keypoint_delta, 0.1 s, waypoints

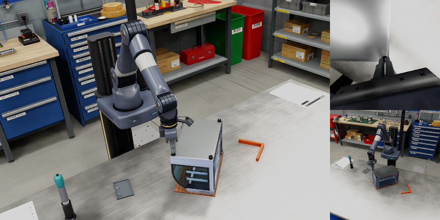R -40 863 1169, 5 100 0, 5 0 -100, 6. Base. Camera 1088, -4 50 87, 100 9 0

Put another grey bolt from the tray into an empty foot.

R510502501480500492480500504 B500500500
